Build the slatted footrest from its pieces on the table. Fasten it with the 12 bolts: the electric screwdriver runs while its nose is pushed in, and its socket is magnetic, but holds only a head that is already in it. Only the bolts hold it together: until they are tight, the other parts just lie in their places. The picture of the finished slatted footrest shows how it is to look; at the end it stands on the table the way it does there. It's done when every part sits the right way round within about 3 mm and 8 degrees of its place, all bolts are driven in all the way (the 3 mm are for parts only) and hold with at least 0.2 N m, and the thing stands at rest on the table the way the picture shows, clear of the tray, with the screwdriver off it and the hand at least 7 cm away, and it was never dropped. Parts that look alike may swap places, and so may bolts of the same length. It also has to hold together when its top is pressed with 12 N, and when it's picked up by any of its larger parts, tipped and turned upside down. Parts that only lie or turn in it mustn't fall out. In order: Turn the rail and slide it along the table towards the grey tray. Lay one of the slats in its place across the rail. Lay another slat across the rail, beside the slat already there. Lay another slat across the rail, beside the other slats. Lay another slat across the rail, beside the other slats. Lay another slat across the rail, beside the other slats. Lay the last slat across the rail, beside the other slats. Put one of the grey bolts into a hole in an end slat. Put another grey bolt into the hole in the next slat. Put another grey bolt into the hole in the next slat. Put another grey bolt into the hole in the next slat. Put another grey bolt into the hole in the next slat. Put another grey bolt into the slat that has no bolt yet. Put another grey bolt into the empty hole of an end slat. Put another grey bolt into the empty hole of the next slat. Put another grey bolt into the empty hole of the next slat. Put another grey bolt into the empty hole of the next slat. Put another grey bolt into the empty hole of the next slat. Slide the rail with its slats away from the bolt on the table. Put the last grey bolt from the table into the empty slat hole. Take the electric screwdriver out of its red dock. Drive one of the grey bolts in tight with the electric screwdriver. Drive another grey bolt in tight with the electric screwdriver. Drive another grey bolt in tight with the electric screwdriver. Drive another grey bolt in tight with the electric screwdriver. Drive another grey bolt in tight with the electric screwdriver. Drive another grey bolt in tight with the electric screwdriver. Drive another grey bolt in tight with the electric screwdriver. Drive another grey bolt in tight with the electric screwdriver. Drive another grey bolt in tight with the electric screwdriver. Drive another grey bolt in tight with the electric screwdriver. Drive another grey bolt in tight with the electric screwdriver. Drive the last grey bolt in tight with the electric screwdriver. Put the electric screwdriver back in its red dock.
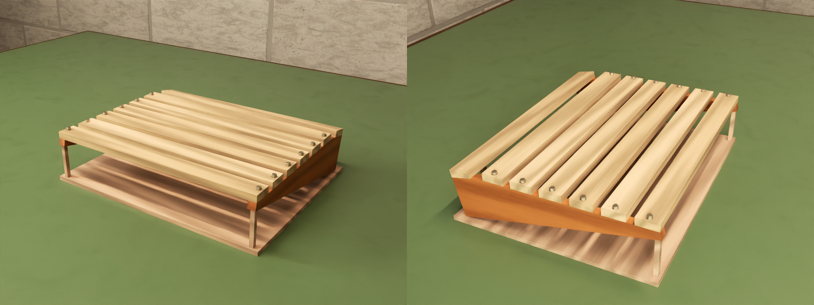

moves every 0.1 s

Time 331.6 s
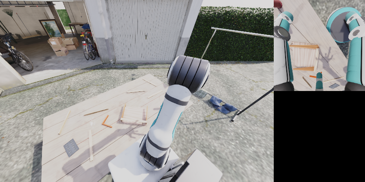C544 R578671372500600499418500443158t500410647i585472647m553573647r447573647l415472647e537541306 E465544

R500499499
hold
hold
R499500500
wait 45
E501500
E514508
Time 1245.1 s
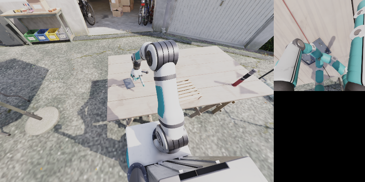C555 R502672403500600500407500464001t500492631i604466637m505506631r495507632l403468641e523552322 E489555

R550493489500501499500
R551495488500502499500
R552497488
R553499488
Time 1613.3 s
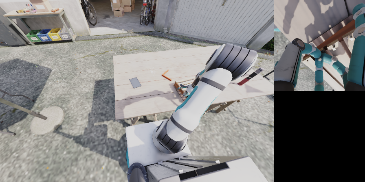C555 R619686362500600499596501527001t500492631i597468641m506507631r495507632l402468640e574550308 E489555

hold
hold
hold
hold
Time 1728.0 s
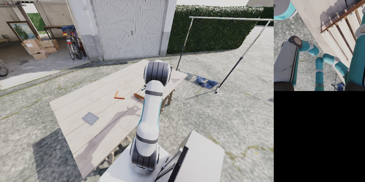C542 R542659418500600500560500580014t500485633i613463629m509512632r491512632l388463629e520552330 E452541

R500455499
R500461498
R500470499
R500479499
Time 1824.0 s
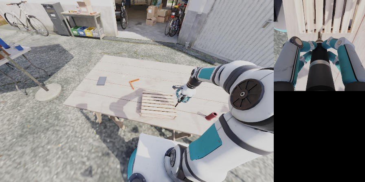C552 R587651347498600502587501549029t500478645i522493645m514518645r487518644l479494645e558533265 E513551

R500499500t502526483i462517466m477467467
Rt502526483i462517467
Rt502526484i463517469m477466467
Rt502526483
Rt502526484i463517468
Rt502526484
Rt502526483
R500499499t502526483
R500500499t502526483
R500502499t502526483i462517467
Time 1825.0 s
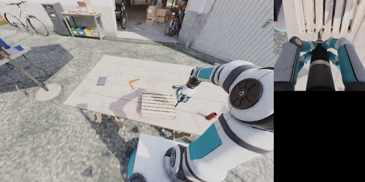C552 R587651347498600501587501549029t500478645i522493645m513518645r487518644l479493645e558534265 E513551

R500503499t502526483
R500503499t502526483i463517468
R501503499t502526483
Rt502526483
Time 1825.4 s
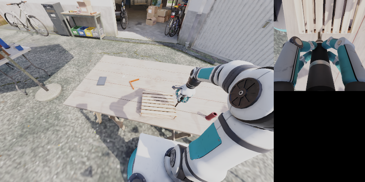C551 R587651347498600501587501549029t500478645i522493645m513518645r487517644l479493645e558534266 E513551

Rt502526483
R500502499t502526483
R500503499t502526483
Rt502526483
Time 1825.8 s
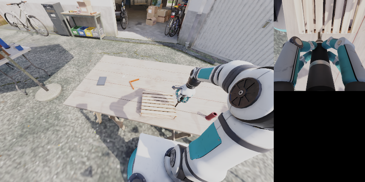C551 R587652347498600501587501549029t500478645i522493645m513518645r487518644l479493645e558534266 E513551

Rt502526483
Rt502526483
Rt502526483
R501503499t502526483
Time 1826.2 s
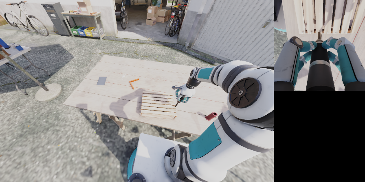C551 R587652347498600501587501549029t500478645i522493645m513518645r487518644l479493645e558534266 E513551

Rt502526483
Rt502526483
Rt502526483
Rt502526483
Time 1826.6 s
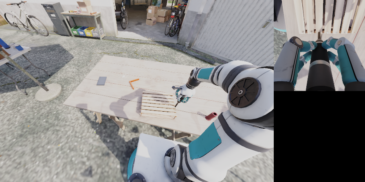C551 R587652347498600501587501549029t500478645i522493645m513518645r487518644l479493645e558534266 E513551

R500502499t502526483
Rt502526483
Rt502526483m478466467
Rt502526483
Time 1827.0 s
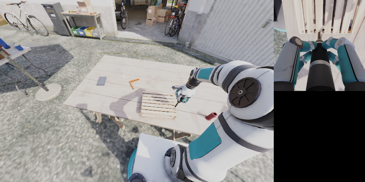C551 R587652347498600501587501549029t500478645i522493645m513518645r487518644l479493645e558534266 E513551

R500503499t502526483
Rt502526483
R501503498t502526483
Rt502526483
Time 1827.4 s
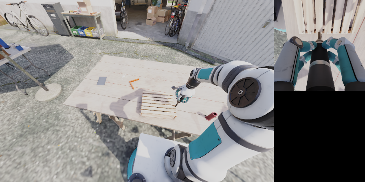C551 R587652347498600501587501549029t500478645i522493645m514518645r487518644l479493645e558534266 E513551

Rt502526483i463517469m478467468
R500503499t502526483
Rt502526483m477466467r523471470
Rt502526483i463517468
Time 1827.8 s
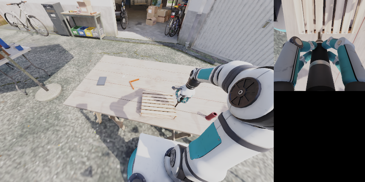C551 R587652347498600501587501549029t500478645i522493645m514518645r487518644l479493645e558534267 E513551

Rt502526483
R501503499t502526483
Rt502526483
Rt502526483
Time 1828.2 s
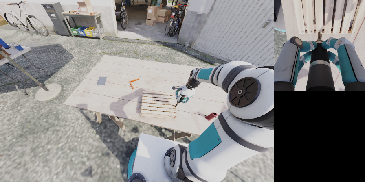C551 R587653347498600501587501549029t500478645i522493645m513518645r487517644l479493645e558534267 E513551

R500503499t502526483
Rt502526483
Rt502526483
Rt502526483
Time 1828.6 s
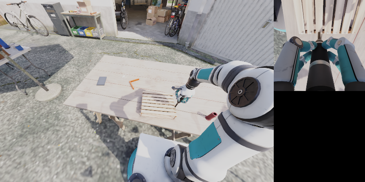C551 R587653347498600501587501549029t500478645i522493645m513518645r487517644l479493645e558534267 E513551

Rt502526483
Rt502526483
R501503499t502526483
Rt502526483
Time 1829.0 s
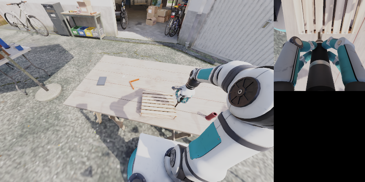C551 R587653347498600501587501549029t500478645i522493645m513518645r487517644l479493645e558534267 E513551

R500503499t502526483
Rt502526483
Rt502526483i462517467
Rt502526483
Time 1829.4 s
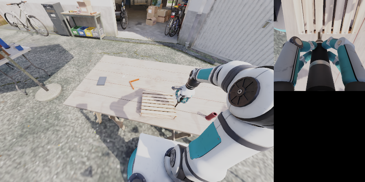C551 R587653347498600501587501549029t500478645i522493645m513518645r487517644l479493645e558534267 E513551

Rt502526483i463517468
Rt502526483
Rt502526483
Rt503526483i465519470m476468468l532508476
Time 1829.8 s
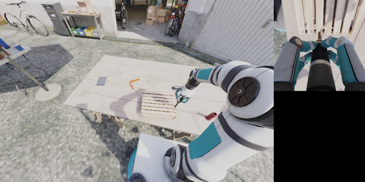C551 R587653347498600501587501550029t500478645i522490645m516517645r491519644l480496644e558534267 E513551

Rt503526483i465521470m475470469r519469470l532505476
Rt503526483l532506477
Rt503526483
Rt503526483i464519469m476467467
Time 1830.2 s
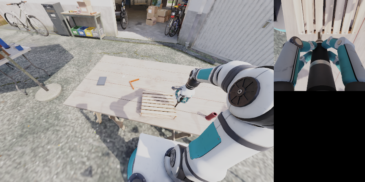C551 R587653347498600501587501549029t500478645i522492645m514518645r488518644l480494645e558534267 E513551

Rt503526483
Rt503526483r521470471
Rt503526483i464520469m476468468
R501499498t503526483
R501495498t503526483
R501494499t503526483
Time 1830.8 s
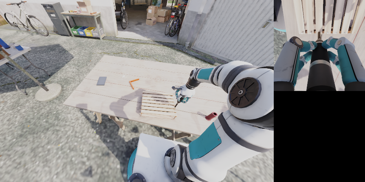C551 R587652347498600501587501549029t500478645i522492645m514518645r488518644l480494645e558534266 E513551

Rt503526483i463519467m476467467
R501495502498500500500t503526483i462519466m476466466
R502495505495500500500t503526483
R499495502497500498500t503526482
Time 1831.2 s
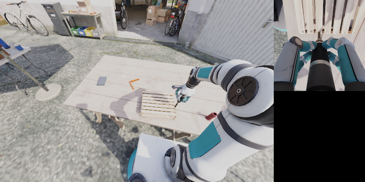C552 R587652348497600498587503549029t500478645i522493645m513519645r487517644l480493645e559534268 E513551

R494496495503500494500t503526483i463519467
R496496489507500497500t503526483i462519466m477466466l532509476
R504496489507500503500t503526483i461518465
R509497496502500506500t503526483
